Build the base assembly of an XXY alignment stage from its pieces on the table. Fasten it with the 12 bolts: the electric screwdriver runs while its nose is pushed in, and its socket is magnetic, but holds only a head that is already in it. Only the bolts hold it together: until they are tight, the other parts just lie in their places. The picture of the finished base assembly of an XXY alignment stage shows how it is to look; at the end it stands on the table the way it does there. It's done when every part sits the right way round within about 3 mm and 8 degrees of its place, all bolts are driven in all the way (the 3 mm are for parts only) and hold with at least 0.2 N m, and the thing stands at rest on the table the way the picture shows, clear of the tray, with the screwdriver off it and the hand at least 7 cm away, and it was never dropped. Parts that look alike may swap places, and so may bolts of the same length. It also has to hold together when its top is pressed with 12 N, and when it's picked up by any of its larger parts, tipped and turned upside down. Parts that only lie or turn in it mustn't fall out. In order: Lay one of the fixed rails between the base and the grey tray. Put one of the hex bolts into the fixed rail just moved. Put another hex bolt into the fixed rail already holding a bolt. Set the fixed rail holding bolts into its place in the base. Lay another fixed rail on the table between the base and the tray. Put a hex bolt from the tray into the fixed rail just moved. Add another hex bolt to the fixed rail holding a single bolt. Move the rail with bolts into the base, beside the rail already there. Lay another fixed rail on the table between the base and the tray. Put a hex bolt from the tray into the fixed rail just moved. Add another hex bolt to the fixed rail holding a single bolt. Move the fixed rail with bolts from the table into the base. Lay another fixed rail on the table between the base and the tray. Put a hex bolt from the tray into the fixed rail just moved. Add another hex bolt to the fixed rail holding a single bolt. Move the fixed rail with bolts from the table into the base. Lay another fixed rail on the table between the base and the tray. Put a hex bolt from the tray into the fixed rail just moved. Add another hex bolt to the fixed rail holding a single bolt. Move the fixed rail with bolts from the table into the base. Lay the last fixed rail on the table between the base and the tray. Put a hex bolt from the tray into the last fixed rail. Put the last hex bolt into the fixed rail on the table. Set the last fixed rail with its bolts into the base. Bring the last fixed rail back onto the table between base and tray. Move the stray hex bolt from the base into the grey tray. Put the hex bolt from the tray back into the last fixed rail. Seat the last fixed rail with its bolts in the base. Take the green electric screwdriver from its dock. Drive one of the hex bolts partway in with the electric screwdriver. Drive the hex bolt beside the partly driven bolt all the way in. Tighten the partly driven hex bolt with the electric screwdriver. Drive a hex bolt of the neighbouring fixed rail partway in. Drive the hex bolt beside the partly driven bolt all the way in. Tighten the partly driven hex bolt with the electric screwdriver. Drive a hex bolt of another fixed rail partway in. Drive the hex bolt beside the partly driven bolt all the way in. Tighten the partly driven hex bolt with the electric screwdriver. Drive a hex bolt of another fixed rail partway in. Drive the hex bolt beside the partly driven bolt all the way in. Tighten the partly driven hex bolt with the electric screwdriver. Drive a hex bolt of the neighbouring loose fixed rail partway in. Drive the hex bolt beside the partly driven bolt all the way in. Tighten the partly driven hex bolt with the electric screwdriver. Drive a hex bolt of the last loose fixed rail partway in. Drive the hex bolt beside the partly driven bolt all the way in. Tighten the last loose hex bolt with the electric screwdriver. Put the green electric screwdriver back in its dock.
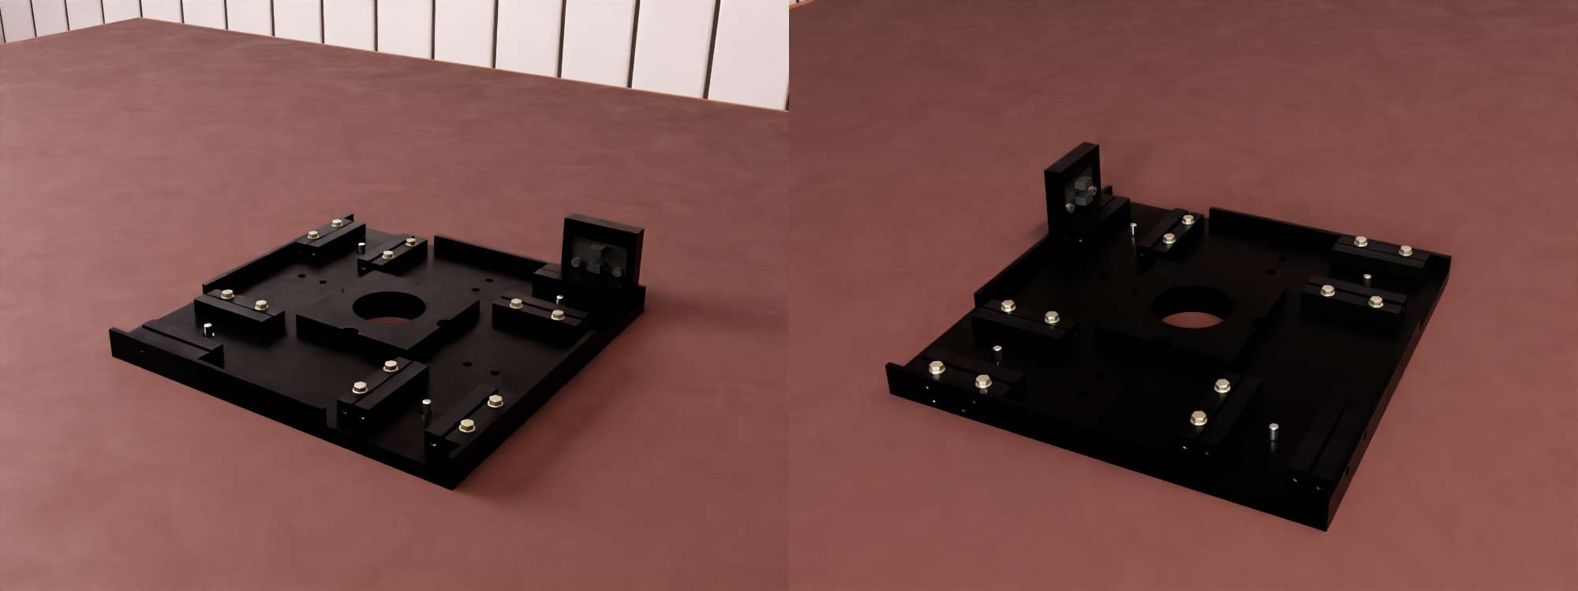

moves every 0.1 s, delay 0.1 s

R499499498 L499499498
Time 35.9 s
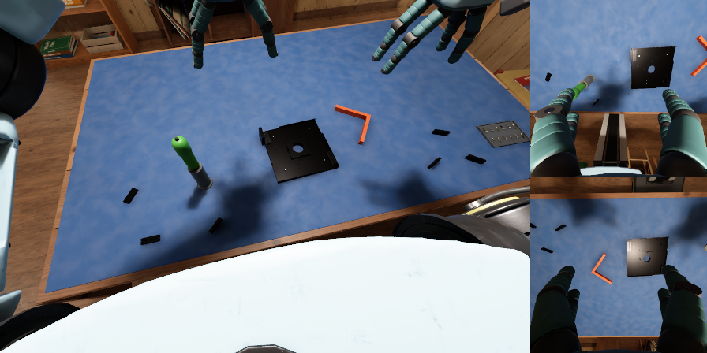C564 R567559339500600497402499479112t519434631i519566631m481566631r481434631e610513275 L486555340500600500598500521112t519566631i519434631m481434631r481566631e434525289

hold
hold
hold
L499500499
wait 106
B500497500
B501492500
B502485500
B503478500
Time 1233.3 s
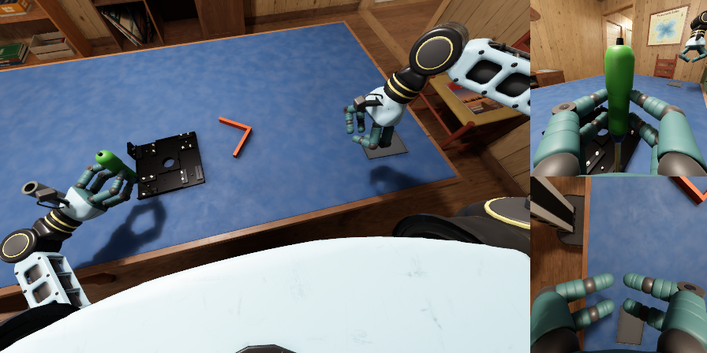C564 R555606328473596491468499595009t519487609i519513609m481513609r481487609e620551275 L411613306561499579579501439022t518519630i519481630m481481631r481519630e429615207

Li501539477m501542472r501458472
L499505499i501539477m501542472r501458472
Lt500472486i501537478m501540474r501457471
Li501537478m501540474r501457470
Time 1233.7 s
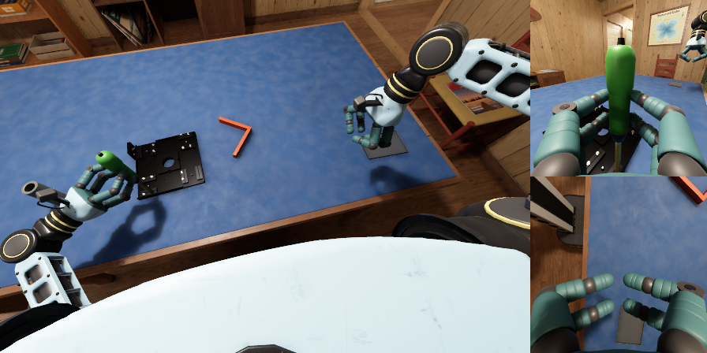C564 R555606328473596491468499595009t519487609i519513609m481513609r481487609e620551275 L411613306561499579579501439022t518520630i519482630m481482630r481520631e430615207

Li501537479m501540474r501457471
Li501537478m501540474r501457471
Li501537478m501540474r501457471
Li501538478m501541474r501457471
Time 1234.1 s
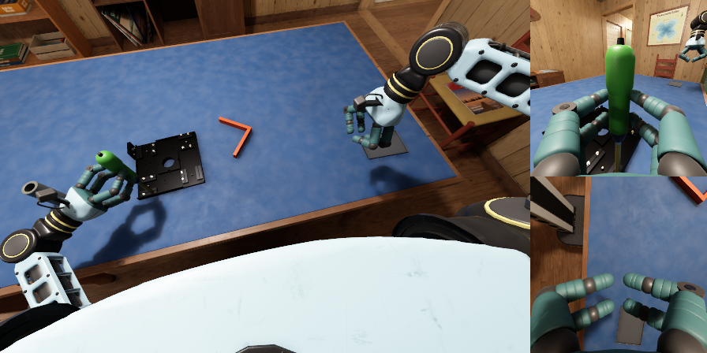C564 R555606328473596491468499595009t519487609i519513609m481513609r481487609e620551275 L411613306561499579579501439022t519520630i519482630m481481630r481520631e429615207

Li501538478m501541474r501457471
Li501538478m501541474r501457471e494497494
L499504500i501538477m501541473r501458471
L499502500i501538477m501541473r501458471
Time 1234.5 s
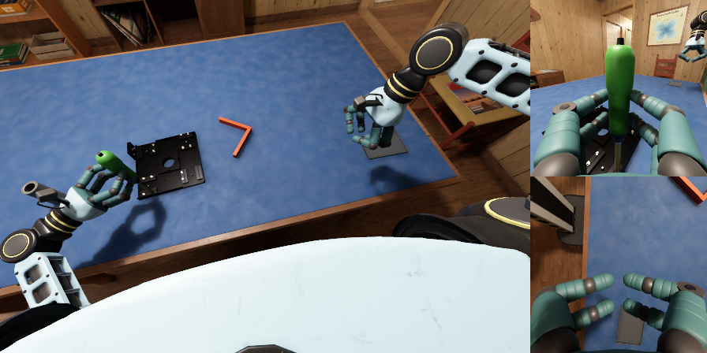C564 R555606328473596491468499595009t519487609i519513609m481513609r481487609e620551275 L411613306561499579579501439022t519520630i519481630m481481631r481519631e429615207

L499498499i501538477m501541473r501458471
L499495499i501538477m501541473r501458471
L499490498i501538477m501541473r501458471
L499488498i501538477m501541473r501458471
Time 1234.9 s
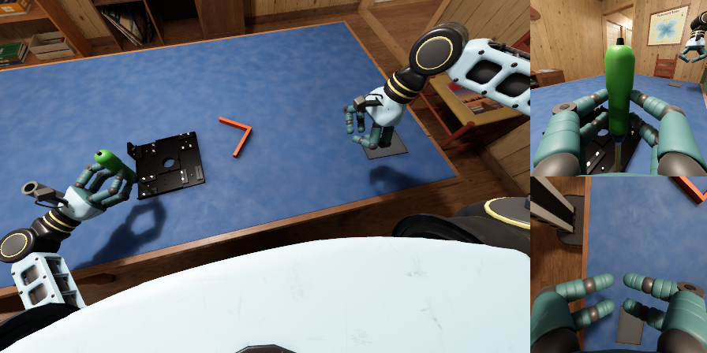C564 R555607328473596491468500595009t519487609i519513609m481513609r481487609e620551275 L411612306561499579579500439022t518520630i519481630m481481631r481519631e428614205

L496487497i501538477m501541473r501458471
L493488496i501538477m501541473r501458471
L488493494i501538477m501541473r501458471
L484497494i501538477m501541473r501458471
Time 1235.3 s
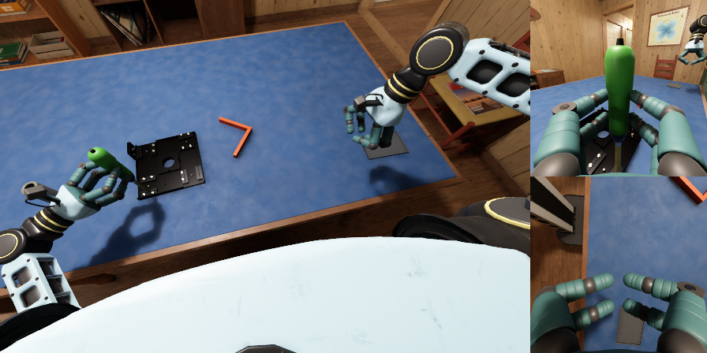C564 R555606328473596491468500595009t519487609i519513609m481513609r481487609e621551274 L409608304561499579579500439022t518520630i519481630m481481631r481519631e427613205

L485500495i501538477m501541473r501458471
L488501496i501538477m501541473r501458471
Li501538477m501541473r501458471
Li501538477m501541473r501458471
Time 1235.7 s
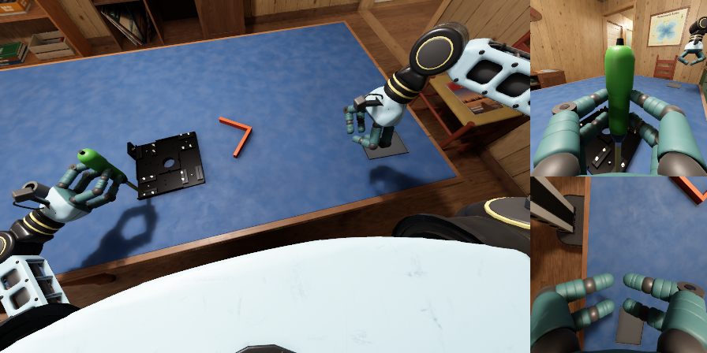C564 R555606328473596491468500595009t519487609i519513609m481513609r481487609e621551274 L405609303561499579579500439022t518520630i519481630m481481631r481519631e425613205

Li501538477m501541473r501458471
Li501538477m501541473r501458471
Li501538477m501541473r501458471
Li501538477m501541473r501458471
Li501538477m501541473r501458471
Li501538477m501541473r501458471
Li501538477m501541473r501458471
Li501538477m501541473r501458471
Li501538477m501541473r501458471
Li501538477m501541473r501458471
Li501538477m501541473r501458471
Li501538477m501541473r501458471
Li501538477m501541473r501458471
Li501538477m501541473r501458471
Li501538477m501541473r501458471
Li501538477m501541473r501458471
Li501538477m501541473r501458471
L500500499i501538477m501541473r501458471
L500503499i501538477m501541473r501458471
L500505499500500499500i501538477m501541473r501458471
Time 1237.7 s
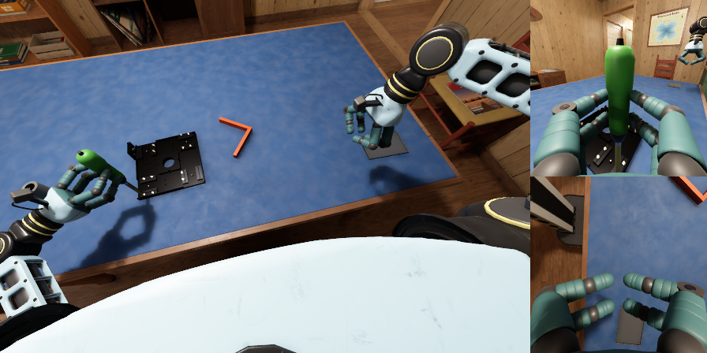C564 R555606328473596491468500595009t519487609i519513609m481513609r481487609e621551274 L405609303561499579579500439022t518520630i519481630m481481631r481519631e424613205

L500506499i501538477m501541473r501458471
L500507499i501538477m501541473r501458471
L500507499i501538477m501541473r501458471
L500508499i501538477m501541473r501458471
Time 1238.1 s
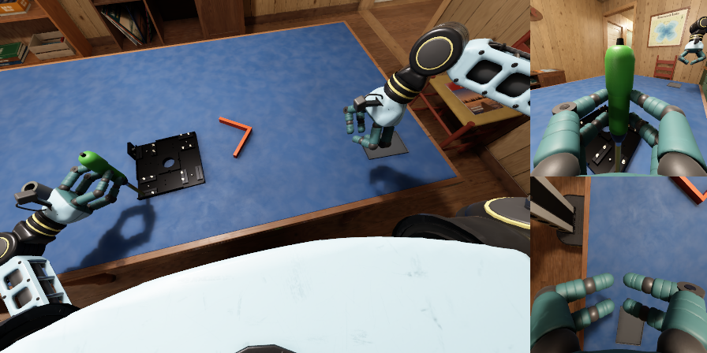C564 R555606328473596491468499595009t519487609i519513609m481513609r481487609e621551274 L405611303561499579579500439022t518520630i519481630m481481631r481519631e425613206

L500507500i501538477m501541473r501458471
Li501538477m501541473r501458471
Li501538477m501541473r501458471
Li501538477m501541473r501458471
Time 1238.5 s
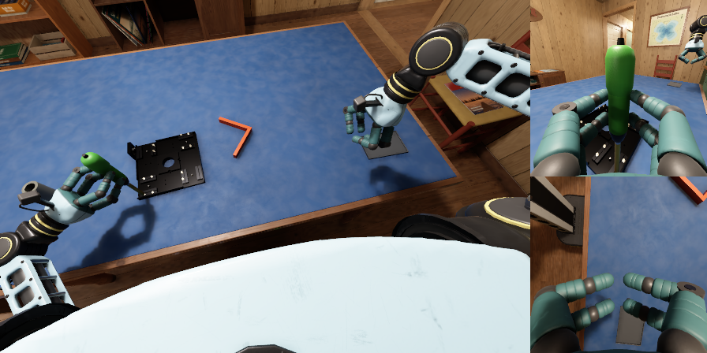C564 R555607328473596491468499595009t519487609i519513609m481513609r481487609e620551275 L405612304561499579579500438022t518520630i519481630m481481631r481519630e424613206

Li501538477m501541473r501458471
L500503499i501538477m501541473r501458471
L500504499i501538477m501541473r501458471
L499505499i501538477m501541473r501458471
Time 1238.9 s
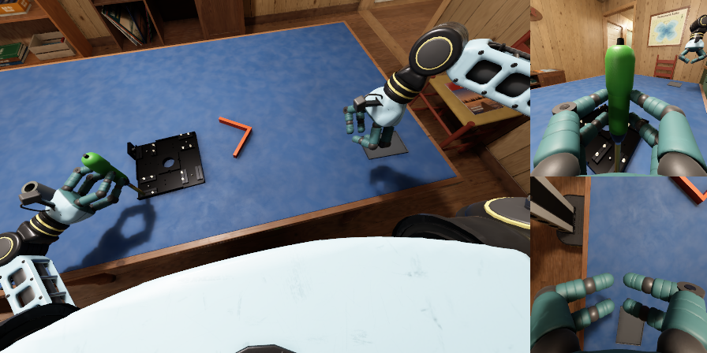C564 R555607328473596491468499595009t519487609i519513609m481513609r481487609e620551275 L405612304561499579579500439022t518520630i519481630m481481631r481519630e425613206

Li501538477m501541473r501458471
L499504499i501538477m501541473r501458471
Li501538477m501541473r501458471
L499505499i501538477m501541473r501458471
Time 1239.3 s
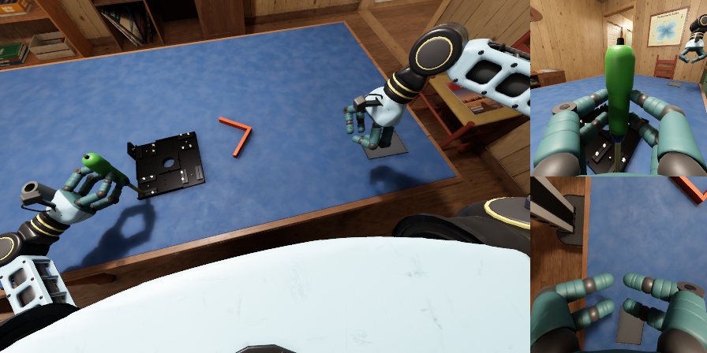C564 R555607328473596491468499595009t519487609i519513609m481513609r481487609e620551275 L405612304561498579579500439022t518520630i519481630m481481631r481519630e425613206

Li501538477m501541473r501458471
Li501538477m501541473r501458471
L500505500i501538477m501541473r501458471
Li501538477m501541473r501458471
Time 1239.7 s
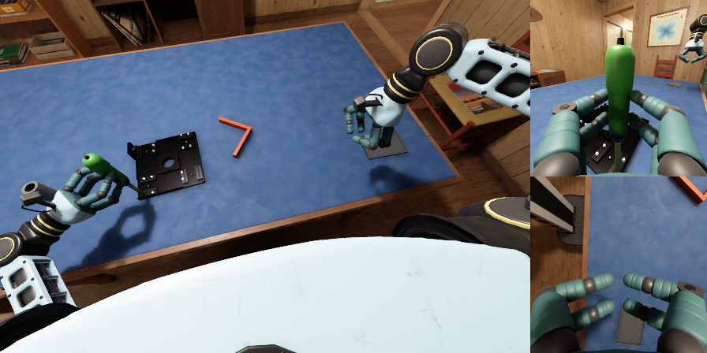C564 R555607328473596491468499595009t519487609i519513609m481513609r481487609e620551275 L405613304561498579579500439022t519520630i519481630m481481631r481519630e424613207

L499505500i501538477m501541473r501458471
Li501538477m501541473r501458471
L499505499i501538477m501541473r501458471
Li501538477m501541473r501458471
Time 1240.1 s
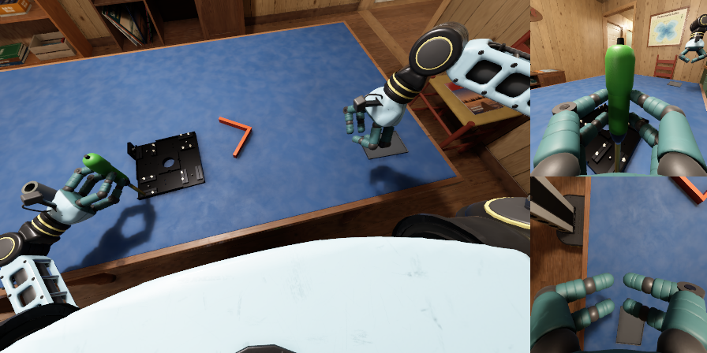C564 R555607328473596491468499595009t519487609i519513609m481513609r481487609e620551275 L405613304561498579579500439022t519520630i519481630m481481631r481519630e424613207

Li501538477m501541473r501458471
L499505500i501538477m501541473r501458471
Li501538477m501541473
Li501538477m501541473
